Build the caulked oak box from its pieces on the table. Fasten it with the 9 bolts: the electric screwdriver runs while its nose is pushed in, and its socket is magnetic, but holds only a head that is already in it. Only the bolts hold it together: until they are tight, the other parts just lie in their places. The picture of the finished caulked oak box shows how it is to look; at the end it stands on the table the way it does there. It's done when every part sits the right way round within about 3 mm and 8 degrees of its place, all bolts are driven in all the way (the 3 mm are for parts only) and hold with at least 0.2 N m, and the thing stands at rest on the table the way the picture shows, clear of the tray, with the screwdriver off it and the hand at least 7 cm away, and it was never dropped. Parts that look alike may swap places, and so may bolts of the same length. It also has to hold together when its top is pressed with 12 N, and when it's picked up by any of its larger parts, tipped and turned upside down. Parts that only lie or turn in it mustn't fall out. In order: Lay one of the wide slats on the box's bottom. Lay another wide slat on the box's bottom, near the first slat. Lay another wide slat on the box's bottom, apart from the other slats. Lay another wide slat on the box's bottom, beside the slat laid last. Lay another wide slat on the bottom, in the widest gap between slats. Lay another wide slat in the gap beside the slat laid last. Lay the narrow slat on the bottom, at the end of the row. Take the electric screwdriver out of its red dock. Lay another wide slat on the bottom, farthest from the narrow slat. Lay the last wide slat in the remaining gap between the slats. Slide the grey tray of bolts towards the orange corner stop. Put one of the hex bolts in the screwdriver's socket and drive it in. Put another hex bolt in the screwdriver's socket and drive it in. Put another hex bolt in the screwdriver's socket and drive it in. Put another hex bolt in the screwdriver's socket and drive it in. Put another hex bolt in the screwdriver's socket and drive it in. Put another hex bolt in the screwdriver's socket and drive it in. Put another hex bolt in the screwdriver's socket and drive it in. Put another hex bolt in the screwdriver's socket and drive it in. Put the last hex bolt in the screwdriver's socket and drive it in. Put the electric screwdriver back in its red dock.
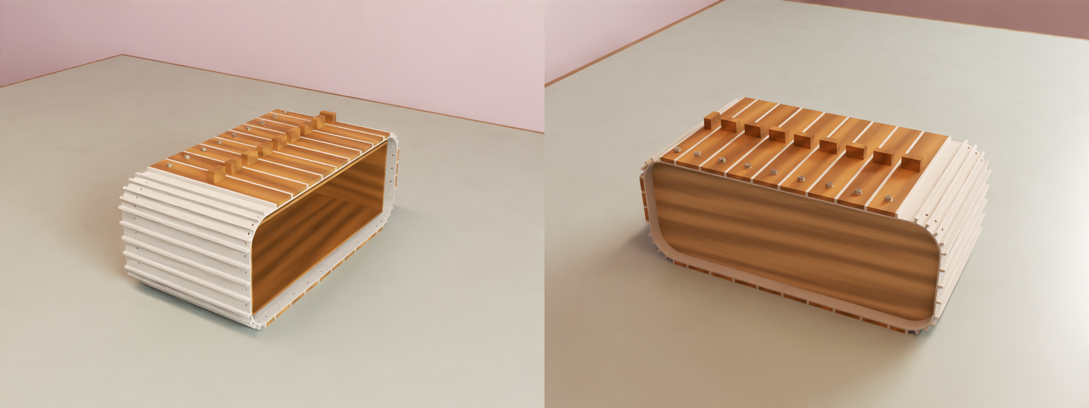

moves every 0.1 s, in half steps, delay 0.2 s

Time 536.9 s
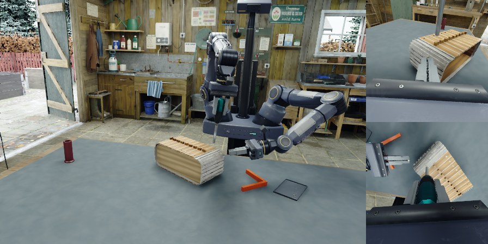C516 R542565513492600501401493487031e544491590 L553608510402519499499499600002e673554537

R528512491
R510510498499500497500
hold
hold
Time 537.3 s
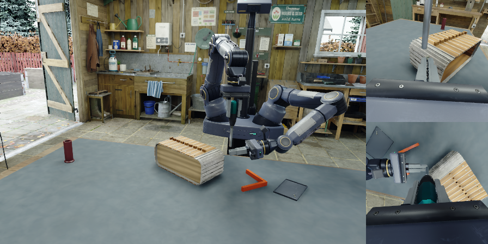C516 R554567508500600497401500485031e547493587 L553608510402519499499499600002e673554537

hold
hold
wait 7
L502496496491498500500
L507490490478498499500
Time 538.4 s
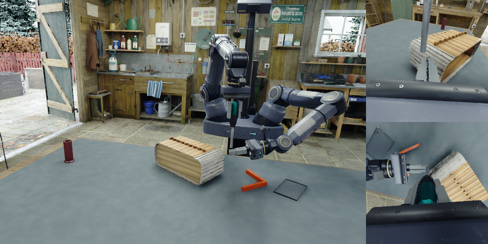C516 R554567508501600497401500486031e547493587 L553608510402519499499499600002e673554537

L507486490472500498500
L503484495474502499500
L501488498482500500500
L500490500491500500500
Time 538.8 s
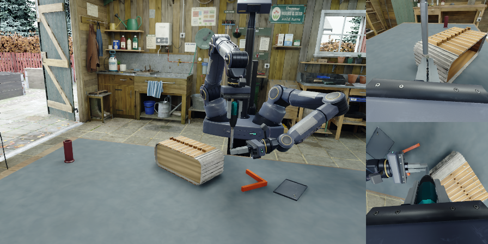C516 R554567508501600497401500486031e547493587 L554606508402519496498514599002e675555538

L500492500
L498492499
L498494499
R500500504 L498494499504500502500
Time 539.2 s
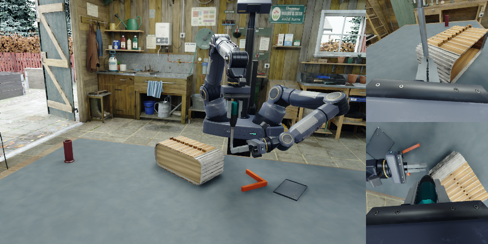C516 R554567508501600497401500486031e547493587 L555604507402519495498520598002e676555538

R500500504502488501500 L500494500510500502500
R500500504502470501500 L500496504519500502500
R500502504500448500500e493504492 L499498506523500502500
R498500504500428500500 L497498505524500500500
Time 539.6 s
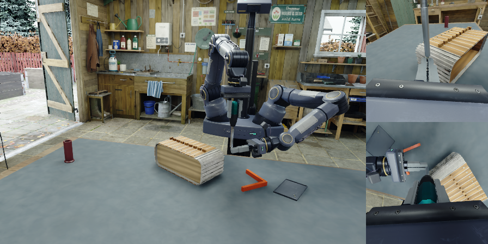C516 R554566508500600497402500479031e547493587 L554604507402519496499515599002e675554538

R498500504500418500500 L497496505517500501500
R498500504500412500500
R499500502500412500500 L500496504502500501500
R499500502500412500500
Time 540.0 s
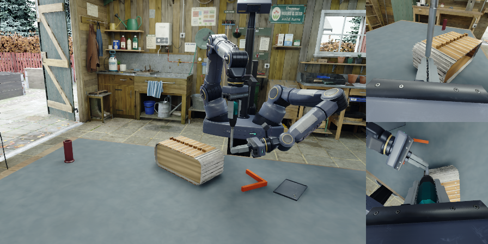C516 R554567508502600498427499432031e543493586 L554604508402518498498500600002e673551537

R499500502500420500500 L499498502
R498500504500434500500
R498500504500476500500
R498500504500536500500
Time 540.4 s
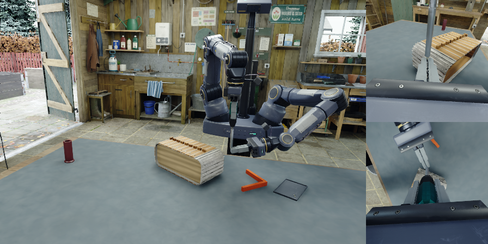C516 R555567508503600499485500401031e538495585 L554604508402519499499500600002e673551537

R501500503500576500500
R501498503502592501500e530496503
R499498502502598501500
R499498502501598503500
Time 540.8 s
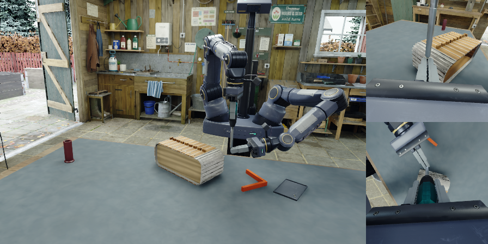C516 R554567508503600498452500413031e539494585 L554604508402519499499500600001e673551537

R498500504499596502500 L502498501
R498498504500588500500
R498498504500564500500 L501496503
R499498502501530503500 L501496503
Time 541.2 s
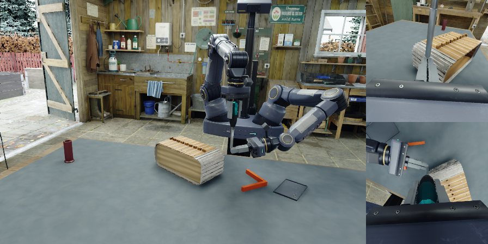C516 R554567508501600497406500466031e545493587 L554604508402519499499500600001e673551537

R499498502501506503500 L501496503
hold
hold
hold
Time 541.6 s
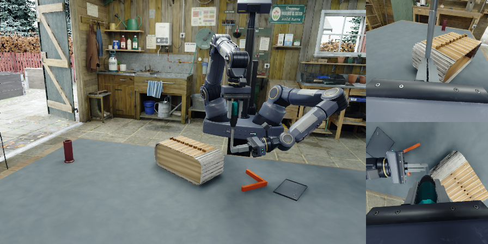C516 R554567508501600498401500486031e547493587 L554604508402518499499500600001e673550537

hold
hold
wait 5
L501498503500500500514
L501498503500500500508
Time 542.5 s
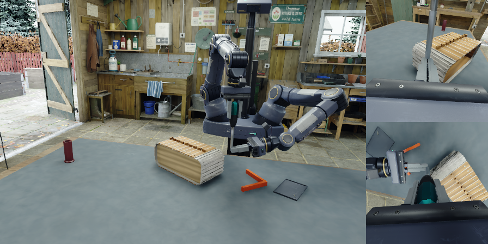C516 R554567508501600498401500486031e547493587 L554604508402518499499500600001e673550537

hold
hold
hold
L504500502
R498496504 L511502501
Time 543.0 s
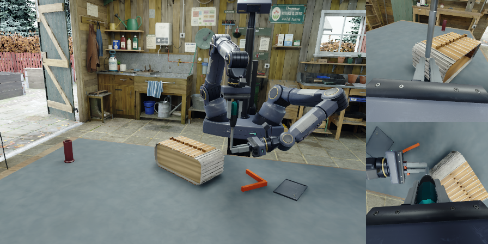C516 R554567508500600498401500486031e547493587 L555604508402518499499500600008e673550537

R496488505 L522502501
R489478508 L530500503501500498500
R469470519498500499500 L545504499501506489500
R445468532 L556510493499514478500
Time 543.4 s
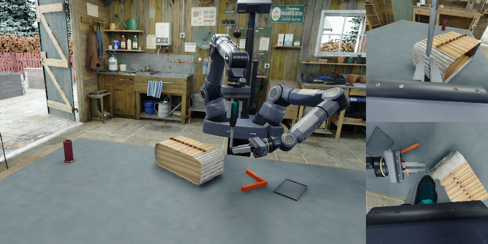C516 R554566508500600498401500486031e547492587 L557604508402518499499500600008e675550538

R423476542496500498500 L559516488496526461500
R417488545496500500500 L556524484495534449500
R413496545496500500500 L555526481491540443500
R410500546496500500500 L558526479486542440500
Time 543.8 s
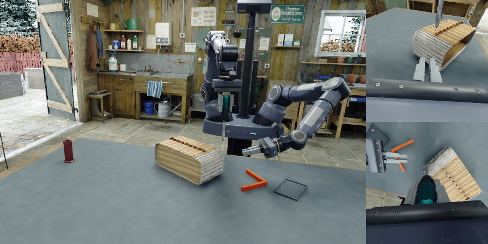C516 R543561514501600496401500486031e541488594 L568607506406534508509500600008e671536540

R411502545494500499500 L557524478481544442500
R412502543494500499500e468490536 L556524475479544446500
R411504545496500500500 L557526473475548449500
R413506545496500498500 L558526470471550453500
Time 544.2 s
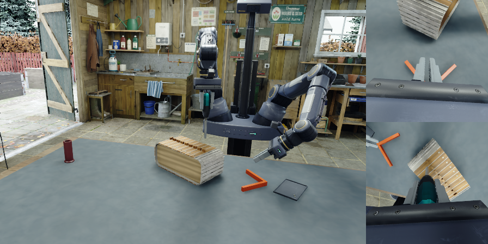C516 R524561523501600492401500486031e531484604 L581613502434570527538500593008e653523540

R411508545494500499500 L559526468467552458500
R411510545494500499500 L558526465464554463500
R412510547496500500500 L558526461465556471500
R413512550496500500500 L560526457467558476500
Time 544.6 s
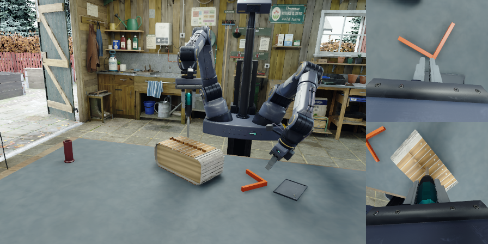C516 R505563532502599488401500486031e524482612 L594618495472592527567499574008e640522540

R424514544 L560528455471558482500
R437518535497502501500 L563532454475560488500
R459516521 L560534457483552494500
R478514514500500500500 L554534465488542497500
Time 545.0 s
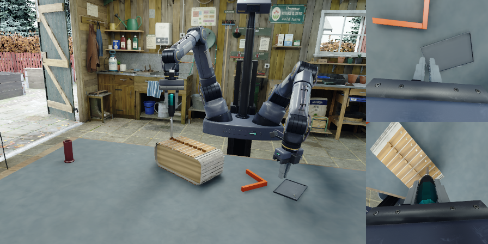C516 R486567541502599485401500485031e518483617 L606624485497599510592499540008e636522541

L535528477494526499500
R500500504 L520524490497512501500
L508514497
hold
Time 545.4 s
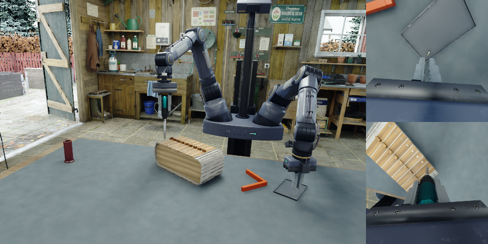C516 R480570544502599484401500486031e516483617 L617631478501600501600498510008e640527538

hold
hold
hold
hold
hold
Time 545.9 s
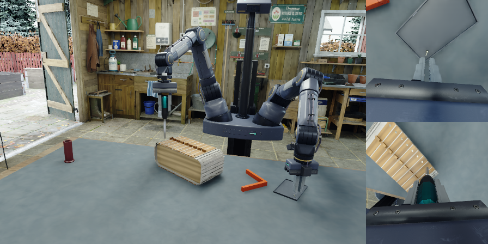C516 R480570544502599484401500486031e516483617 L617633477501600501600499508008e641528537

hold
hold
hold
hold
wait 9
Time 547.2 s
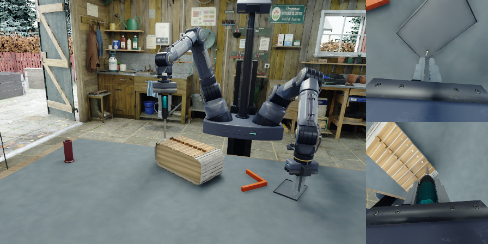C516 R480570544502599484401500486031e516483617 L617633477501600501600499509008e641528537

hold
hold
hold
hold
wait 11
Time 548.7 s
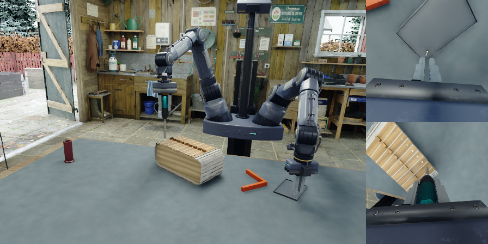C516 R480570544502599484401500486031e516483617 L617633477501600501600499509008e641528537

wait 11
R502500501 L500500504
R501504503 L500506513
R501508503498500499500 L500512520e506500501
R501508503 L500514524
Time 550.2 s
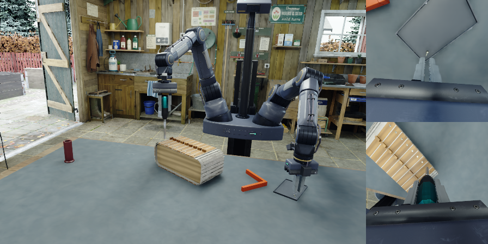C516 R480571544502599484401500486031e516483617 L617634478501600501600499508008e641528537

R502506501 L500514520
R502504501 L500516513
R501504503 L502518510
R503502504 L502516505
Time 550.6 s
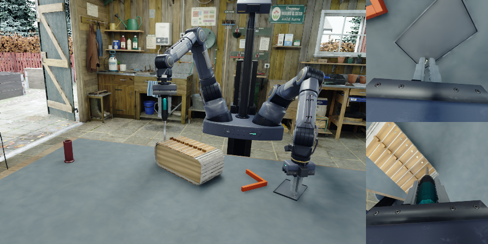C516 R480573544503599483401500486031e516484616 L617637482501600500600499508008e642527538

R503500504 L501510503
L501508503
R501498503 L501506503500500500492
R500498504
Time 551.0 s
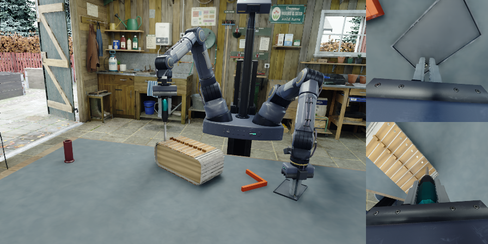C516 R480574544503599484401500486031e516484616 L617640482501600500600499508008e642529537

R502498505
R502498505
hold
R501498503
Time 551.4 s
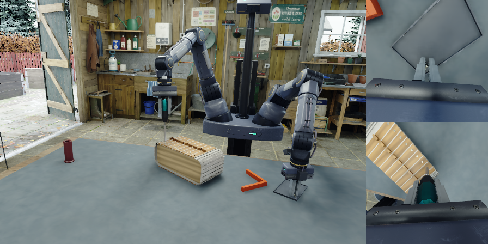C516 R480574545503599484401500486031e516484616 L617641482501600501600499508006e641530537

L500498504
R502500501 L498498508
L498498510
L497498512
L498498514
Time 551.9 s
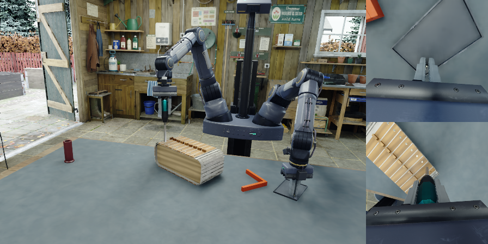C516 R480575545503599484401500486031e516484616 L617641483501600501600499508006e641529537

L498498514
L499498511500500500515
L499498506500500500506
hold
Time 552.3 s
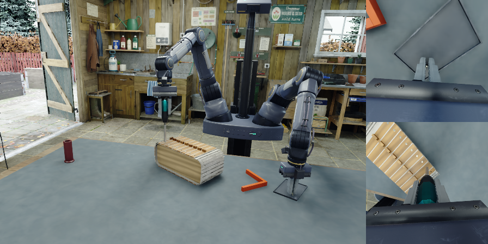C516 R480575545503599484401500486031e516484616 L616641486501600501600499508006e641528538

hold
hold
hold
hold
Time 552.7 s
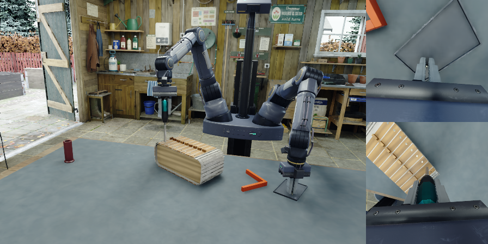C516 R480575545503599484401500486031e516484616 L616641486501600501600499508006e641527538

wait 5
L502496501
L502488501
L502478496500500500503
L502468486
L504468478
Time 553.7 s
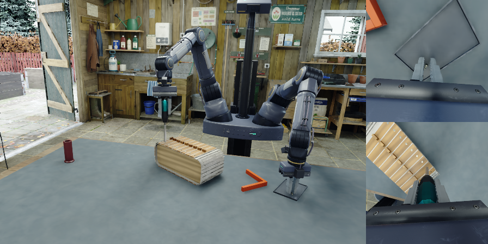C516 R480575545503599484401500486031e516484616 L616640486501600501600499508012e641527538

L504478478
L503490484500500500503
L502496492500500500495
hold
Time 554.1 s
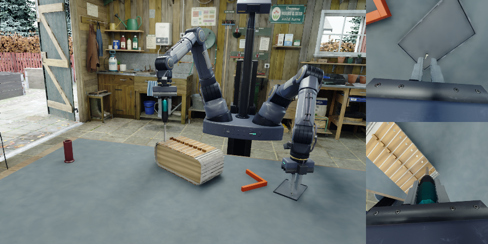C516 R480575545503599484401500486031e516484616 L616634482501600501600499508015e641526539

L501500503
L501500503500500500504
hold
L501498503
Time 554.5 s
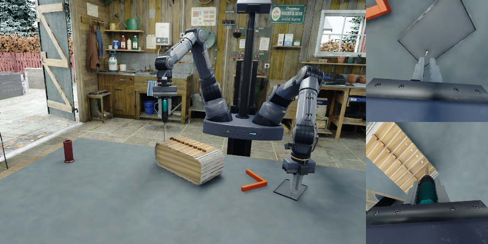C516 R480575545503599484401500486031e516484616 L617634481501600501600499508010e641527538

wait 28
R500496500 L501500503500504500500
R502496496504500502500 L497510501500520500500
R503496493508500502500 L496520500500532500500
R505498489510500502500 L497524501499528502500
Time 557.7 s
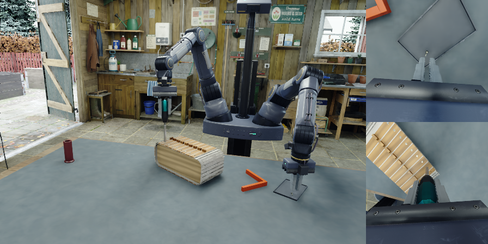C516 R480575545503599484401500486031e516484616 L616634481501600501600499507009e641527538

R503498488510500502500 L500520500499518502500
R502498490510500502500 L501514503
R502498490510500502500 L499510502
R503500493508500502500 L501506503
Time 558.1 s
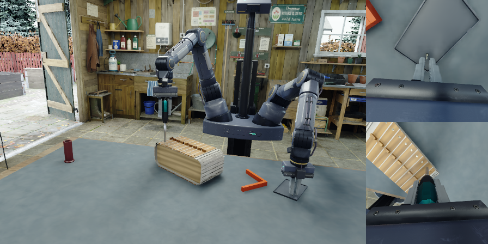C516 R481575542501600491401500486031e517485611 L616639481501600501599499488009e642530537

R503500495506500501500 L501504503
R503502499
R502506501 L499502502500500500491
R502508501 L499500502
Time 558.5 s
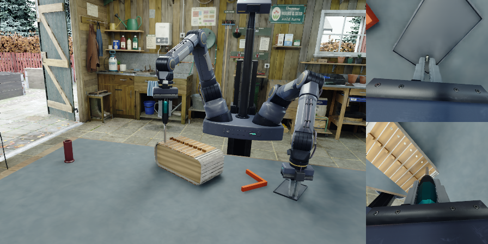C516 R481575540500600497401500486031e518487606 L616641481501600501599499488009e642531536

R502510501
hold
hold
hold
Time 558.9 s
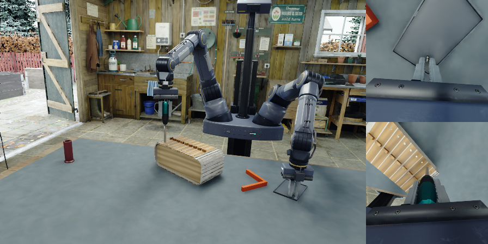C516 R481576540500600498401500486031e518487605 L615641481501600501599499488009e642532536

R502508501
hold
hold
hold
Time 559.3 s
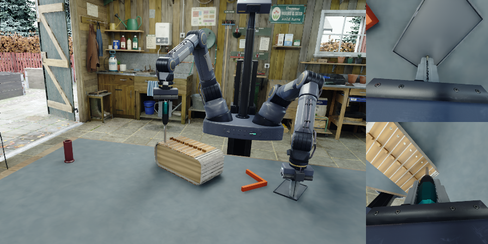C516 R481576540500600498401500486031e518487605 L615641481501600501599499488002e642532536

hold
R501508503
hold
hold
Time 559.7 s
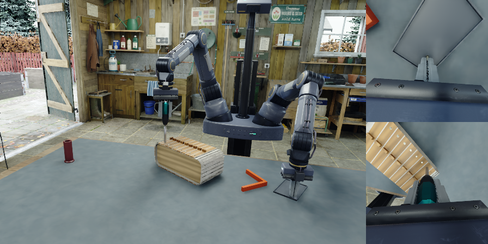C516 R481576540500600498401500486031e518488604 L615641481501600501599499488002e642532536

hold
hold
hold
hold
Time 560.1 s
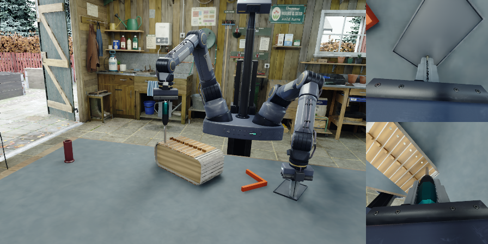C516 R481576540500600498401500486031e518488604 L615641481501600501599499488002e642532536

R501508503
hold
hold
hold
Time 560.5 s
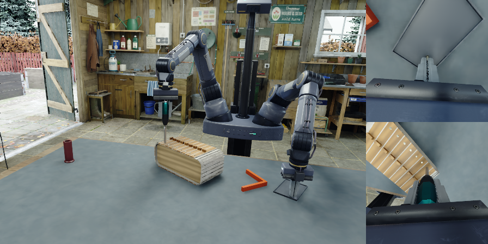C516 R481577540500600498401500486031e517488604 L615641481501600501599499488002e642532536

R502508501
hold
hold
hold
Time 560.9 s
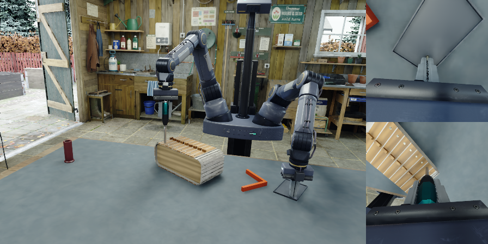C516 R481577540500600498401500486031e517488604 L615641481501600501599499488002e642532536

hold
hold
hold
hold
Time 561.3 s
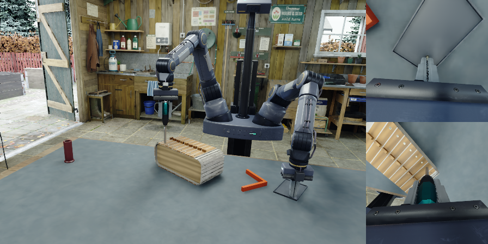C516 R481577540500600498401500486031e518488604 L615641481501600501599499488002e642532536

hold
hold
hold
hold
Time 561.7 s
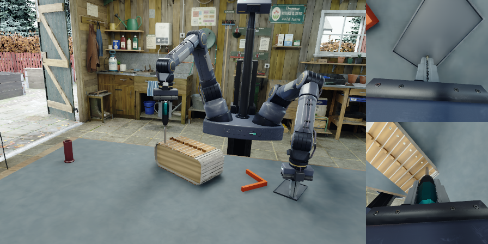C516 R481577540500600498401500486031e518488604 L615641481501600501599499488002e642532536

hold
hold
hold
hold
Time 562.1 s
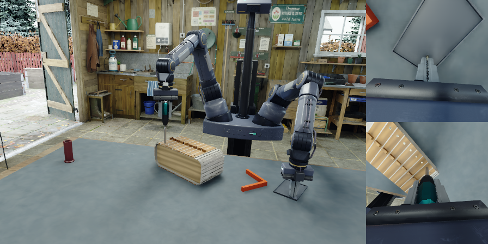C516 R481577540500600498401500486031e518488604 L615641481501600501599499488002e642532536

hold
hold
hold
hold
